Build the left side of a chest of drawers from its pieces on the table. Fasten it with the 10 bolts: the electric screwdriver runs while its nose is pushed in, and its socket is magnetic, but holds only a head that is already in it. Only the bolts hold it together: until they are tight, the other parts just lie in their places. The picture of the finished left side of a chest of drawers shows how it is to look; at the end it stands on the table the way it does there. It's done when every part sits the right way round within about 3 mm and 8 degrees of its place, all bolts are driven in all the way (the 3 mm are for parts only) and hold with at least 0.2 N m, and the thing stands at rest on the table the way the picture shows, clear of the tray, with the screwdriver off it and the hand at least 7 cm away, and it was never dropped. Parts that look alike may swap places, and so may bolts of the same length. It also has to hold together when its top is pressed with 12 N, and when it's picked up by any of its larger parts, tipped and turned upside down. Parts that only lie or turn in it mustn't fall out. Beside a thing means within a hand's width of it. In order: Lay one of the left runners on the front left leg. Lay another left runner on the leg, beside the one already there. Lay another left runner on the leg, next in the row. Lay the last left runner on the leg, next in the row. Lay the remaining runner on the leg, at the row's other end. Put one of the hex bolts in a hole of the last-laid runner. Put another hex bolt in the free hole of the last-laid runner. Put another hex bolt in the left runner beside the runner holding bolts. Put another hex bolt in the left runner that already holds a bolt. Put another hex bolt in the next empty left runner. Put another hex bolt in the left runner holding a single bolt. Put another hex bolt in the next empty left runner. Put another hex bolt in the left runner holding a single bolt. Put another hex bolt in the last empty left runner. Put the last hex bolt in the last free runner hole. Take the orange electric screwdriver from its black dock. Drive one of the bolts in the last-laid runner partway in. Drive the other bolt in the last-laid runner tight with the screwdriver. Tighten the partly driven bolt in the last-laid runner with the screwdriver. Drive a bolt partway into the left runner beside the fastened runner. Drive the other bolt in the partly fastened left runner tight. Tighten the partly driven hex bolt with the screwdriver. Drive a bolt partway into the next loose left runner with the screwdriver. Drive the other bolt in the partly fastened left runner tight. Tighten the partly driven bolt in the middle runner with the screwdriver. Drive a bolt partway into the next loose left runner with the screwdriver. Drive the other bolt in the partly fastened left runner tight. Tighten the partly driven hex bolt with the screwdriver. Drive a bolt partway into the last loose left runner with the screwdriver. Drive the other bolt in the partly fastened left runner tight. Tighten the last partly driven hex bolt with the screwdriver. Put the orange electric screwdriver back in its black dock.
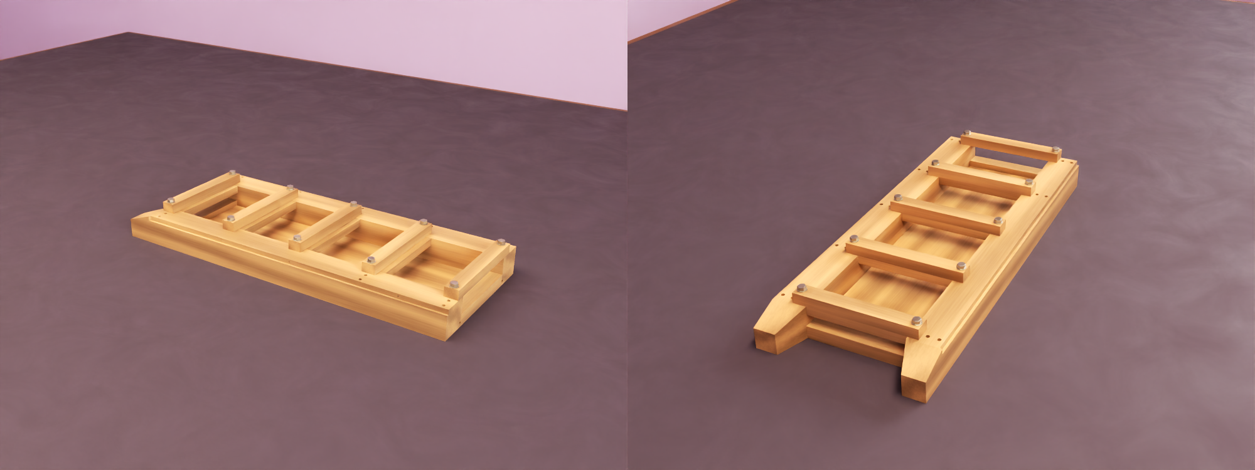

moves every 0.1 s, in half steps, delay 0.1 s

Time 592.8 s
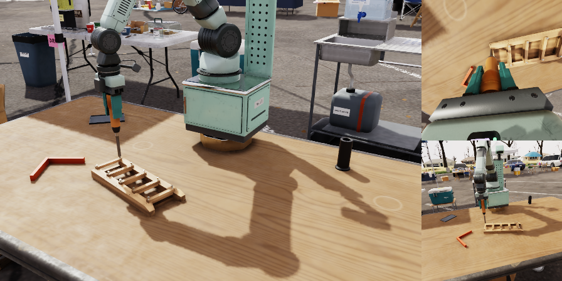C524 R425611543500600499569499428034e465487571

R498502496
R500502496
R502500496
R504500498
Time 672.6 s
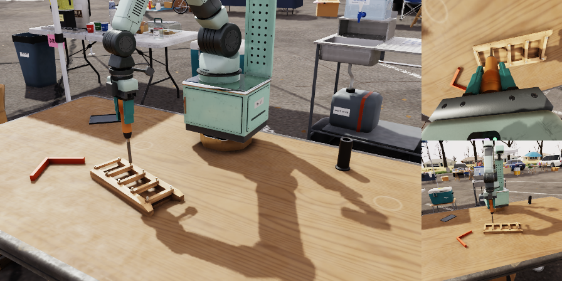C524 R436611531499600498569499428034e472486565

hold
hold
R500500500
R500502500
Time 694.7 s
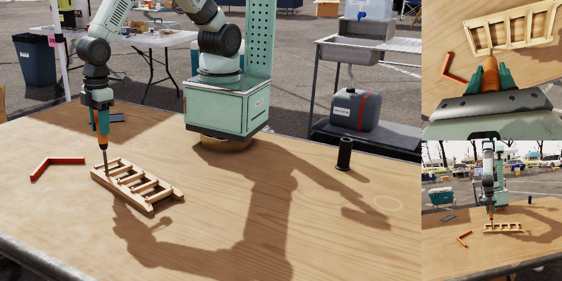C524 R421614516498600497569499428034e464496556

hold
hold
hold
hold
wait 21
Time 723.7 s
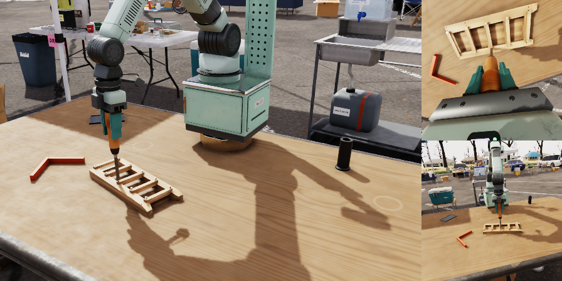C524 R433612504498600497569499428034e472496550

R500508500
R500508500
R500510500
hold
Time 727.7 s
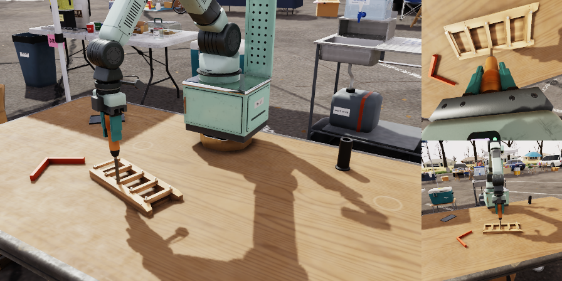C524 R433614504498600497569499428034e471497549

hold
hold
hold
hold
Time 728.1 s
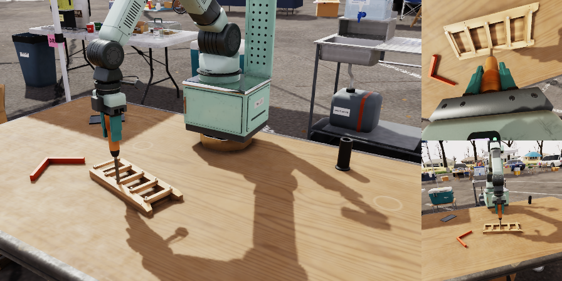C524 R433614504498600497569499428034e471497549

hold
hold
hold
hold
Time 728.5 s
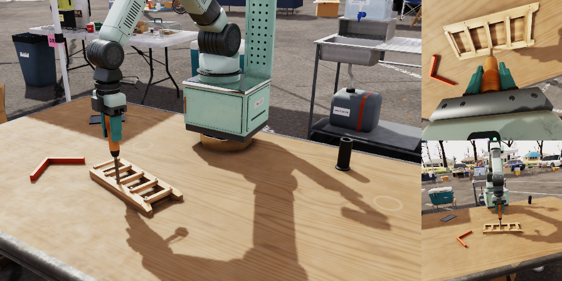C524 R433614504498600497569499428034e471497549

R500510500
hold
hold
hold
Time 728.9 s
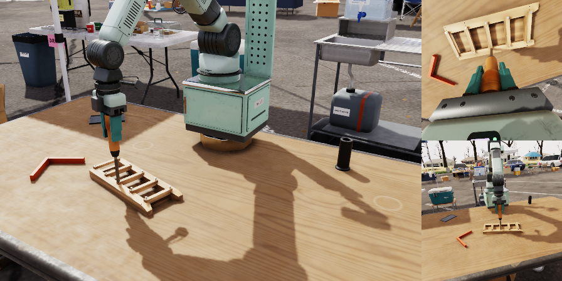C524 R433614504498600497569499428034e471497549

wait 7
R504506504496500506500
R510500510490500510500
R518500518484500516500
R526504524480500522500
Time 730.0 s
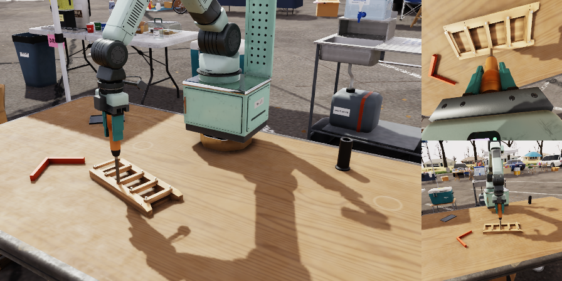C524 R434614505495600494569499428034e472495551

R532508530476500526500
R532510532476500526500
R532514532476500526500
R530516528480500522500
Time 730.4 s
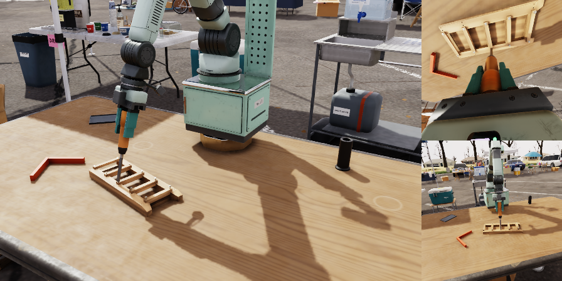C524 R440614511476594476570499428034e480488555

R524510522486500516500
R514502514
R508488510502500498500
R504474504506500494500
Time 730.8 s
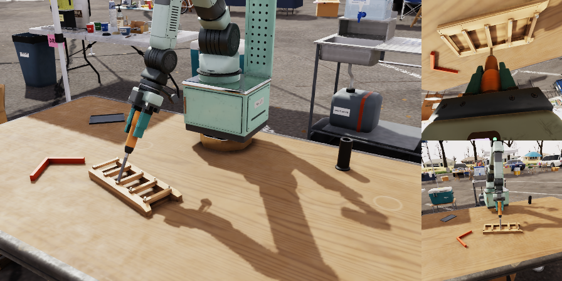C524 R445616516465587465570499428034e484487554

R502470502512500488500
R502474502520500480500
R502478502522500476500
R500484500522500476500
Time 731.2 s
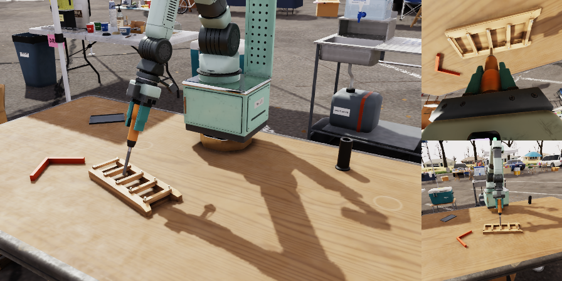C524 R445611517474593474570500428034e486484559

R500488500524500476500
R500492500524500476500
R500496500518500480500
R500502500512500488500
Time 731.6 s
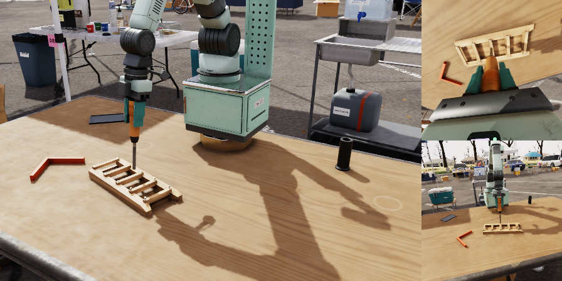C524 R446608517492599491570500428034e482485559

R500506500506500494500
R500502500
hold
R500498500
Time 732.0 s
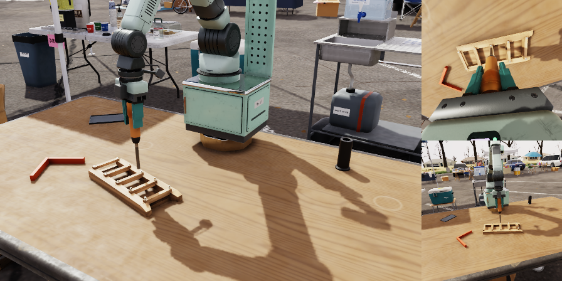C524 R446609517498600497570499428034e480487558

hold
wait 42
R504504504
R506508506
R508508506
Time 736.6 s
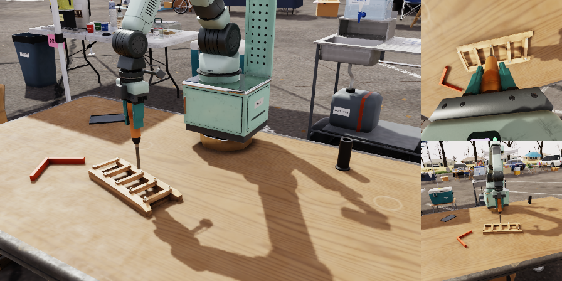C524 R446610517498600497570500428034e480487558

R506504506
R504502504
hold
R500500500
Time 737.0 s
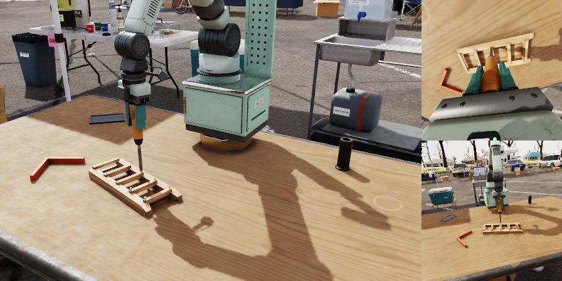C524 R447611518498600497570499428034e480487557

hold
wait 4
R500502500
R500506500
R500510500
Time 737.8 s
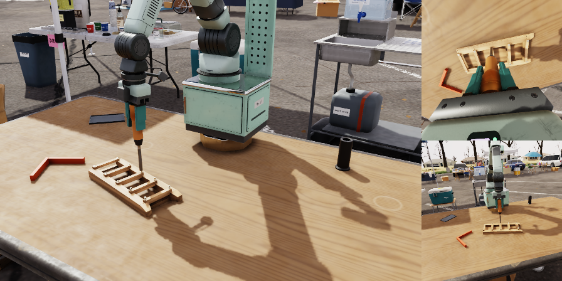C524 R447612518498600497570500428034e480487557

R500510500
R500508500
R500508500
hold
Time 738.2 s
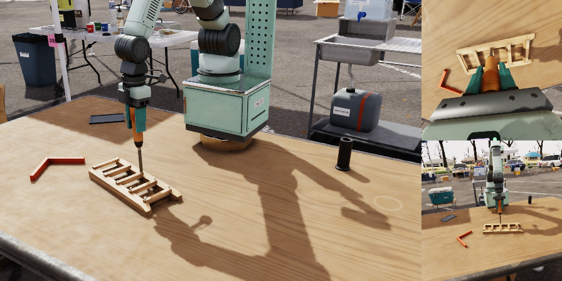C524 R447613518498600497570500428034e479488556

R500506500
R500508500
hold
hold
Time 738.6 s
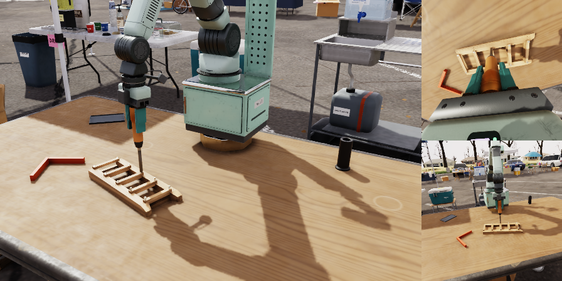C524 R447613518498600497570500428034e479488556

hold
R500508500
hold
hold
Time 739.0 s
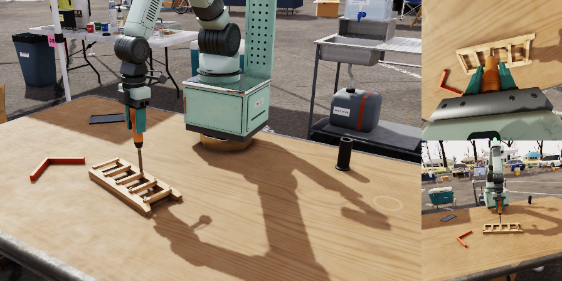C524 R447613518498600497570500428034e479488556

hold
R500508500
hold
hold
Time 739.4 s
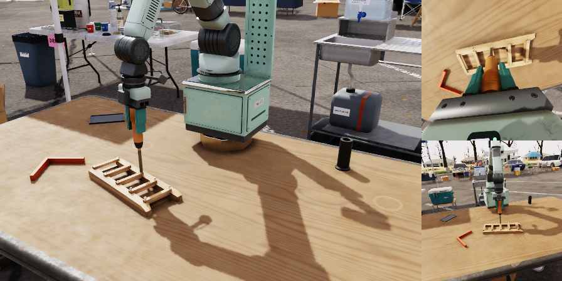C524 R447614518498600497570500428034e479488556

hold
R500508500
hold
hold
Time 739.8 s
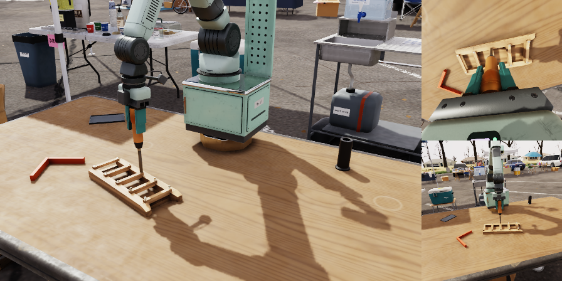C524 R447614518498600497570500428034e479488556

hold
hold
hold
hold
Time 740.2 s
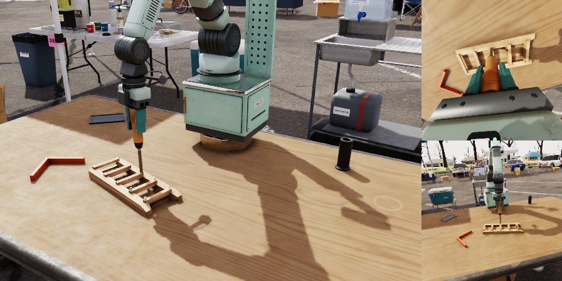C524 R447614518498600497570500428034e479488555

hold
R500508500
hold
hold
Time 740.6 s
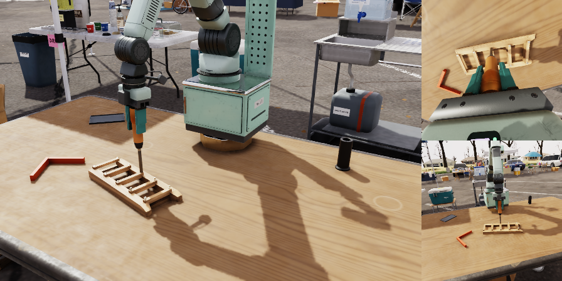C524 R447614518498600497570500429034e479488556

hold
hold
hold
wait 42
R504504496502500504500
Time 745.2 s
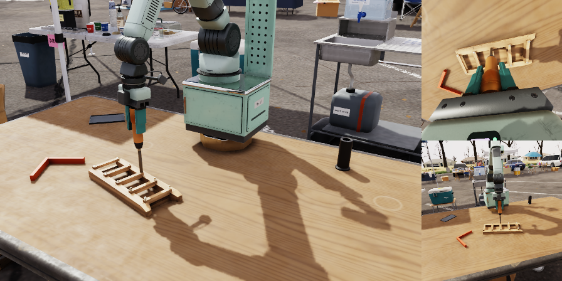C524 R447614518498600498570500428034e479488555

R510496488508500508500
R516496476516502514500
R522502468524502518500
R527506462526500520500
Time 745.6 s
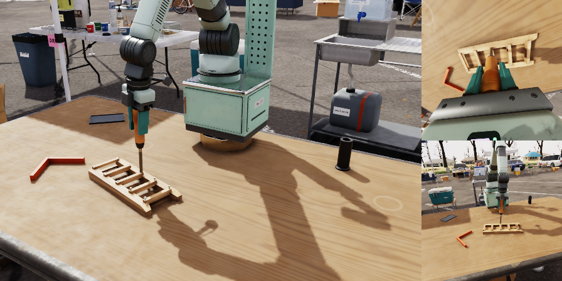C524 R450613515490599507568512428034e485489550

R529510460528500522500
R527512462526500520500
R524512464524500518500
R518508472518500514500
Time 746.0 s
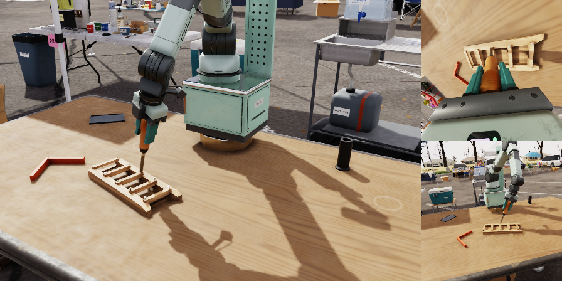C524 R455615507475592529564538433034e501499536

R510498484
R506484494498500500500
R504472496494500496500
R502470496486500490500
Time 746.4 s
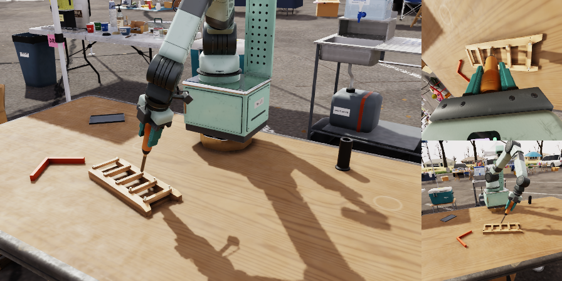C524 R457614504471590533562543435034e506503531

R500474500478498484500
R500478500472498480500
R500482500472500480500
R498486502472500480500
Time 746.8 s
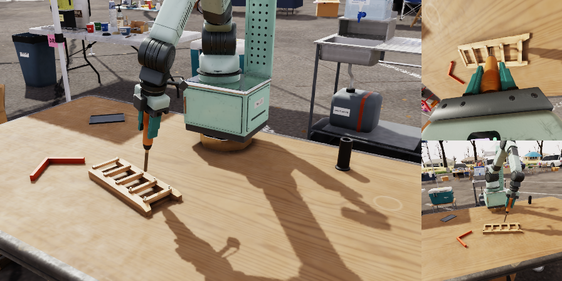C524 R457609503483597516567524430034e500494540

R498490502474498480500
R498494502478498484500
R500502502486500490500
R500504502492500494500
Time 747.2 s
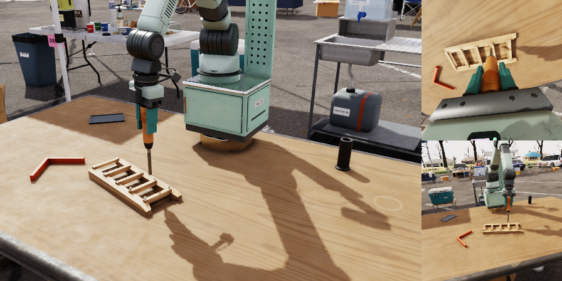C524 R457608504496600499569502428034e490488550

hold
hold
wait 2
Re494500504
hold
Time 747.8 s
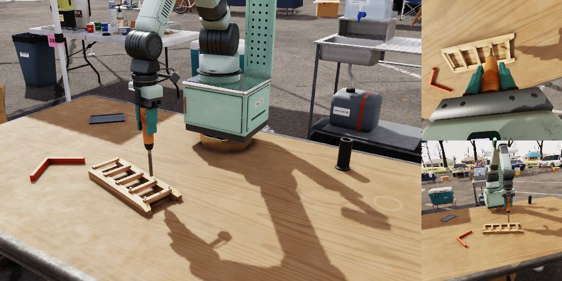C524 R457608504497600497570499428034e488488551

hold
hold
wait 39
R504502506
R508506510
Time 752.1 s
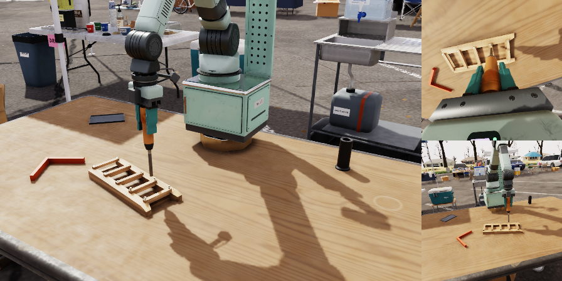C524 R457608504497600497570499428034e487488552

R510506510
R508502508
R506502506
hold
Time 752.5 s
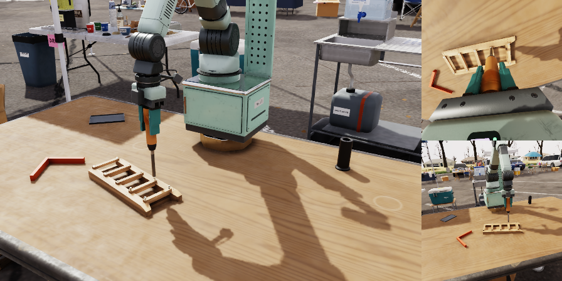C524 R459610506497600497570499428034e488488552

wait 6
R500500500
R500502500
R500504500
hold
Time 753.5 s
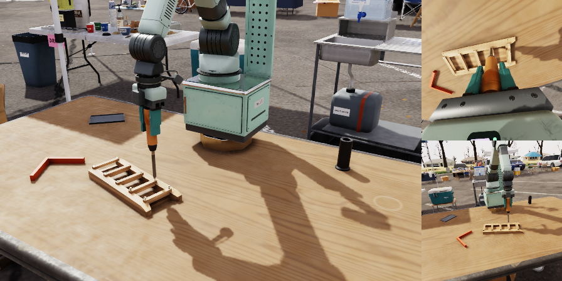C524 R459610506497600497570499428034e487488552

R500502500
hold
R500500500
hold
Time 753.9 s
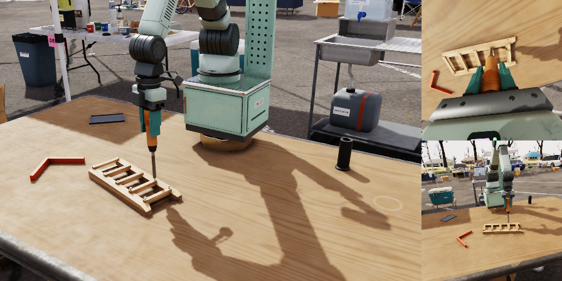C524 R459611506497600497570499428034e487488551

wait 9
R502502500
R502500500
hold
R498500502
hold
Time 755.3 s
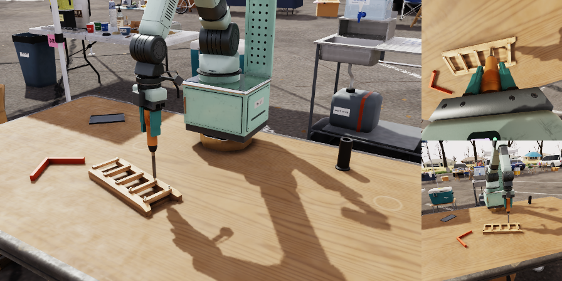C524 R459611506497600497570500428034e488488551

R496500500
R496500498
R498500498
R500500496
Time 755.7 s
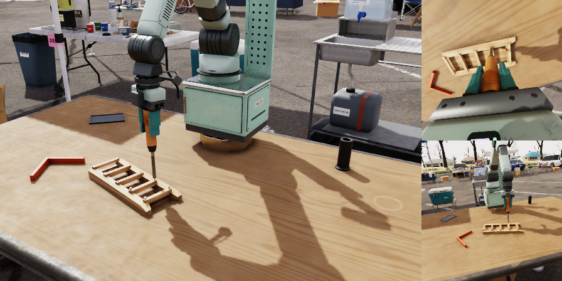C524 R459611506498600497570499428034e487488551

hold
R502500498
R504500500
hold
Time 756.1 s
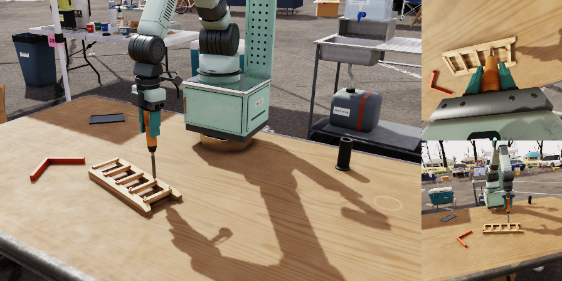C524 R459611506497600497570500428034e487488551

R502500502
R500500504
hold
R498500500
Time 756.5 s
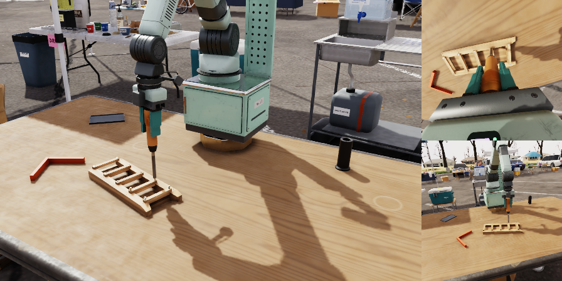C524 R459611506497600496570499428034e488488551

hold
hold
R500502498
hold
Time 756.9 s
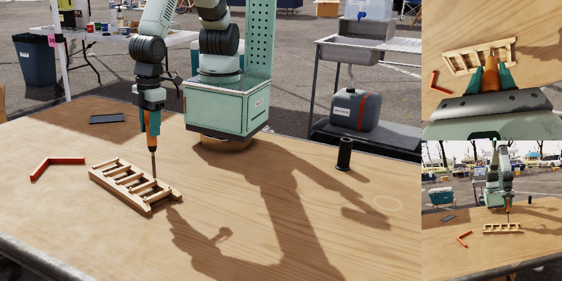C524 R459611506498600497569499428034e487488551

hold
hold
hold
hold
R500500500
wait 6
R502500500
hold
R502500502
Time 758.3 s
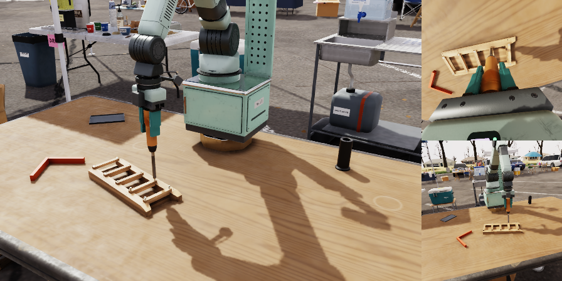C524 R459611506497600497569500428034e487488551

R500500502
R496500502
hold
R496500498
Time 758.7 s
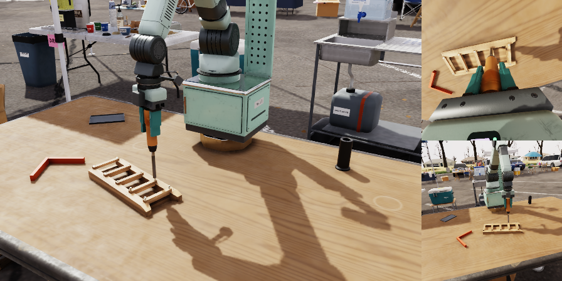C524 R459611506497600496570499428034e487488551

R498500496
R498502496
R502500496
hold
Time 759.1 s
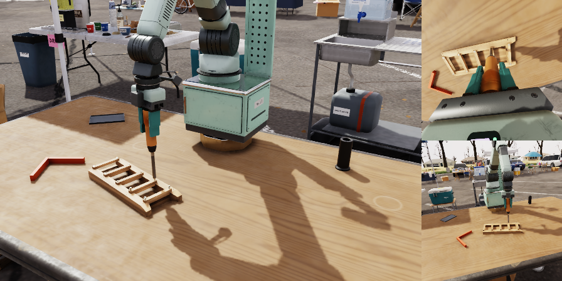C524 R459611506498600497569499428034e487489551

R504500498
R504500500
R502500502
R500500504
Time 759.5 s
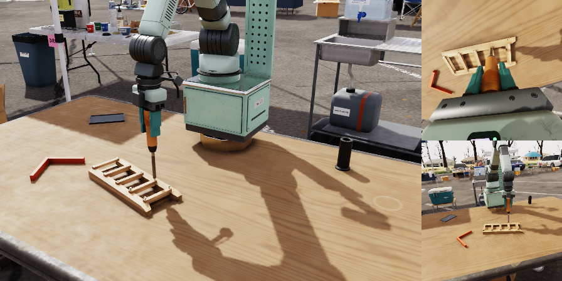C524 R459611506497600497570500428034e488488551

hold
R498500502
R498500500
R498500498
